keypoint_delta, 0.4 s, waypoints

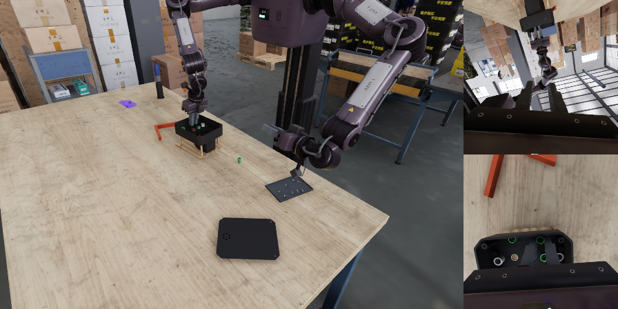R -172 545 1085, -17 97 15, 67 0 74, 13. L 125 393 744, -63 0 78, -73 -34 -59, 27. Base. Camera 1394, 1 55 83, 100 -1 0

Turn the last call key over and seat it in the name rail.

R496500505517503500500503481 L500500500500500500500500499 B500500500
